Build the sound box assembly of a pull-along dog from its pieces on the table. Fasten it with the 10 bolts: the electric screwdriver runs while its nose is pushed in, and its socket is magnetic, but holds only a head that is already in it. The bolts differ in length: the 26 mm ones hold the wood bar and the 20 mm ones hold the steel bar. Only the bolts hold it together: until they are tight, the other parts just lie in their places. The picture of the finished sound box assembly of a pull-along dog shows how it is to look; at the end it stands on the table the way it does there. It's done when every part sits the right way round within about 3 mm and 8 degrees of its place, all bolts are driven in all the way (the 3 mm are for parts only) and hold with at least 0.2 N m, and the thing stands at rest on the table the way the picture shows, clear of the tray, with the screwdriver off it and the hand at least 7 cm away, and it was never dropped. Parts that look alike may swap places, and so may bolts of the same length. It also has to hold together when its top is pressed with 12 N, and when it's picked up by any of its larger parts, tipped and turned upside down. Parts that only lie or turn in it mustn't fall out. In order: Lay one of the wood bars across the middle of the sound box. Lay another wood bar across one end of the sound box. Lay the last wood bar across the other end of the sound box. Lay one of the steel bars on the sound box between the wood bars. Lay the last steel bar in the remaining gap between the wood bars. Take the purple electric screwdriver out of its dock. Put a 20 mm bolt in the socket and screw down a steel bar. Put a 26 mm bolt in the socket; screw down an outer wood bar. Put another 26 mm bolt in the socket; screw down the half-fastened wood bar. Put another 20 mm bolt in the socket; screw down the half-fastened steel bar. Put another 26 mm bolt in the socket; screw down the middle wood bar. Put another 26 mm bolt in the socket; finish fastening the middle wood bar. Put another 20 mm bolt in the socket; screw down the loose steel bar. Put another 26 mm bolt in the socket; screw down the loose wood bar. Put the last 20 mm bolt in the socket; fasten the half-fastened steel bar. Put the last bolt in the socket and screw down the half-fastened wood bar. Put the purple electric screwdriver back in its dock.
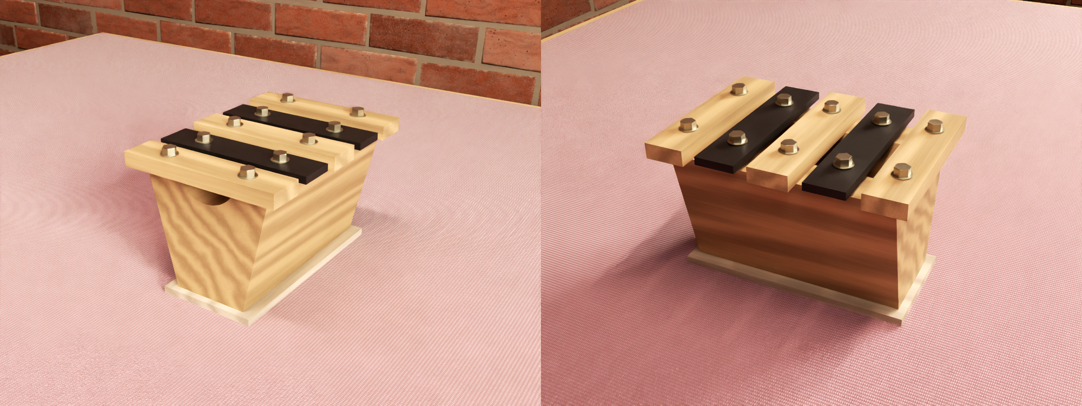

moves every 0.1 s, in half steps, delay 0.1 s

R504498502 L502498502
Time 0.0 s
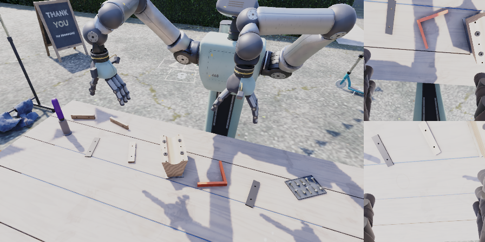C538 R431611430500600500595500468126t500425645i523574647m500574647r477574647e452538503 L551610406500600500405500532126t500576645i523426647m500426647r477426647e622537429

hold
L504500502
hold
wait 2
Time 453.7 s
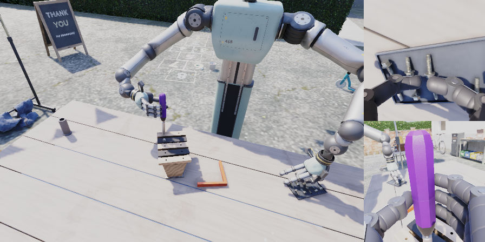C538 R481635445578501437437500422021t500479645i523518646m500518646r477518646e454614560 L642696395486599500599514499005t500512629i523398629m500490631r477397629e691586445

R498508504
R498508502
hold
R502510502
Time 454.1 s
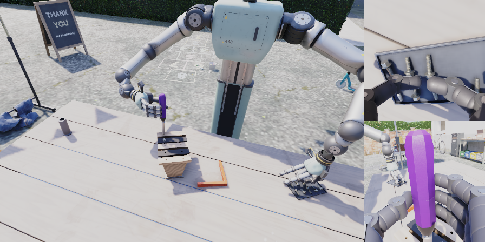C538 R481635444578501437437500422021t500479645i523518646m500518646r477518646e454614560 L642696395486599500599514499005t500512629i523398629m500490631r477397629e691586445

hold
R502508504
hold
hold
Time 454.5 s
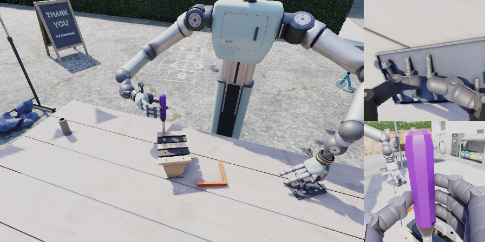C538 R482635444578501437437500422021t500479645i523518646m500518646r477518646e454614560 L642696395486599500599514499005t500512629i523398629m500490631r477397629e691586445

hold
R500508504
hold
hold
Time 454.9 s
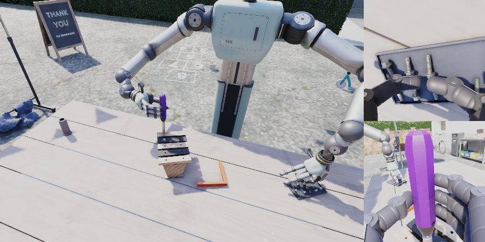C538 R481636444578501437437500422021t500479645i523518646m500518646r477518646e454614560 L642696395486599500599514499005t500512629i523398629m500490631r477397629e691586445

R500508502
hold
R500508504
hold
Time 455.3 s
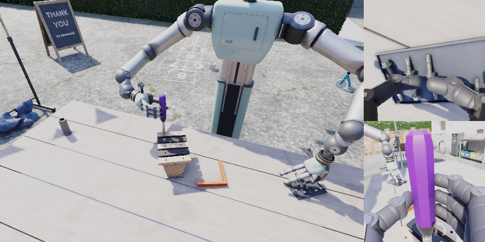C538 R481636444578501437437500422021t500479645i523518646m500518646r477518646e454614559 L642696395486599500599514499005t500512629i523398629m500490631r477397629e691586445

R500508504
hold
hold
R502508502
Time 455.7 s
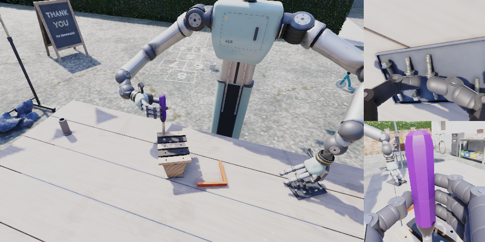C538 R481636444578501437437500422021t500479645i523518646m500518646r477518646e454614560 L642696395486599500599514499005t500512629i523398629m500490631r477397629e691586445

hold
R500508504
R500508504
hold
